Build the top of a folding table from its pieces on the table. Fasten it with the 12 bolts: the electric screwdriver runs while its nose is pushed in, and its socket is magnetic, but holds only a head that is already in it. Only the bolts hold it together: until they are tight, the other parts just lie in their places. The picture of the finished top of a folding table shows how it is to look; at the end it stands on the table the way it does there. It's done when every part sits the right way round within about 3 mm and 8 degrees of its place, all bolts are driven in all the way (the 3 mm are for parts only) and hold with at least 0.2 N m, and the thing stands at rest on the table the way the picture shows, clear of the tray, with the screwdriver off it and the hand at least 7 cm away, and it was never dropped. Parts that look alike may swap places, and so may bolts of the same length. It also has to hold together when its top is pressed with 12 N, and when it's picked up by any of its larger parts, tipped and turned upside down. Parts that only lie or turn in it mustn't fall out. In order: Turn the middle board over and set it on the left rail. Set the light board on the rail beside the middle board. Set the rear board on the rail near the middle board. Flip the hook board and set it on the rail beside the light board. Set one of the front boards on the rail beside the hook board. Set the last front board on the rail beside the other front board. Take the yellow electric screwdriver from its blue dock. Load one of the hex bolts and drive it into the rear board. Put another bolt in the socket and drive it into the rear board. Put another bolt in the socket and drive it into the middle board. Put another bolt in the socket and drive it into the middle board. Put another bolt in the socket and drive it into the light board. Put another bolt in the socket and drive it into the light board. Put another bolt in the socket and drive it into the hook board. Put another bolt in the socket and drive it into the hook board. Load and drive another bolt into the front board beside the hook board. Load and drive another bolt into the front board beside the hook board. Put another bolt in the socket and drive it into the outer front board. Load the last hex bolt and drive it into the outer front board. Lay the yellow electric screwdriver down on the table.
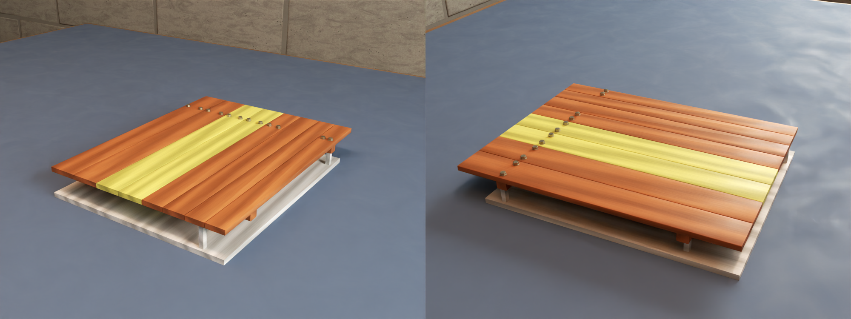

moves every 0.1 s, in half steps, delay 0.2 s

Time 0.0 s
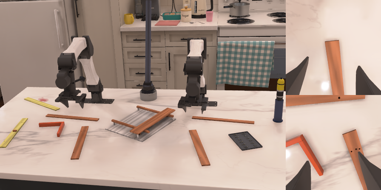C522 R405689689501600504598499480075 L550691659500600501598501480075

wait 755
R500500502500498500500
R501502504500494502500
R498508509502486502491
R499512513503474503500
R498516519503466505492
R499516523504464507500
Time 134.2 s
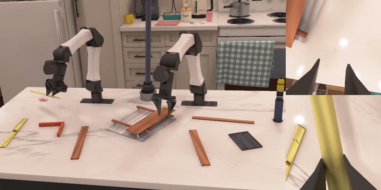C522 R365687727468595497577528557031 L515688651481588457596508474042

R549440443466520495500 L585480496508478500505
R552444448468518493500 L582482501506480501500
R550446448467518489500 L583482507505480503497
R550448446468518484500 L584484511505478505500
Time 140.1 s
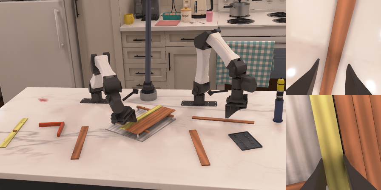C522 R476705676538590522576484436031 L598711684504599491525508596043

hold
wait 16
R500494498498500498515
R500494498498500498508
R498494498
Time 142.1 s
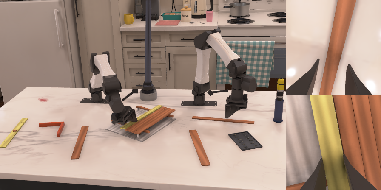C522 R477705676539590521575482437031 L598711684504599491525508596043

hold
hold
hold
R500496500500500498500
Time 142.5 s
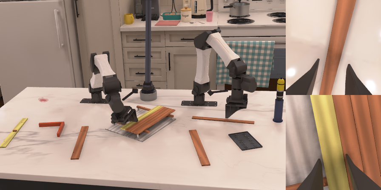C522 R477705676539590521575482437039 L598711684504599491525508596043

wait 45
L500500502500498500503
L500504500
L502510500500500500491
L502520500
L498528498
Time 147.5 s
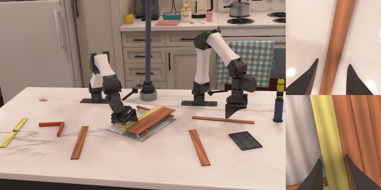C522 R477705676539589521575482437039 L598711684504599491525508596046

L500528500502500500500
L500522500
L500514500
L498508500500500500503
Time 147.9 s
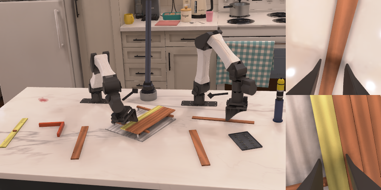C522 R477705676539589521575482437039 L598715684504599491525508596037

hold
L501508504502500500495
hold
hold
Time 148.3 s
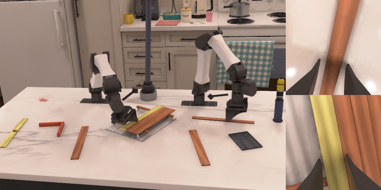C522 R477705676539589521575482437039 L598716683504599490525508596040

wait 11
L498508502502500500465
hold
hold
hold
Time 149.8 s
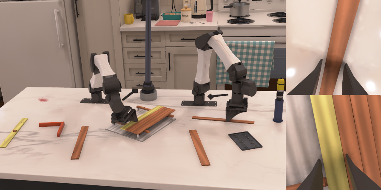C522 R477705676539589521575482437039 L598716684504599491525508596034

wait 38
L500506502
R500490498 L500500502
R499484496500500500504 L498492500500502500500
R488474490496500499500 L497476497500504500500
R472472482491498498503 L494460491498506498500
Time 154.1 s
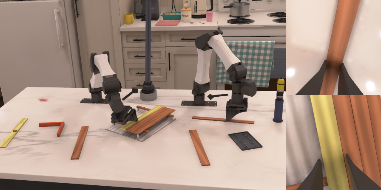C522 R477704676539589521575482437039 L598716684504599491525508597022

R448478468487498495500 L490458480497516497500
R429482456480496494503 L479464470498526498500
R413488455476496495500 L470472463498534498500
R409488456475496497504 L466480464498538500500
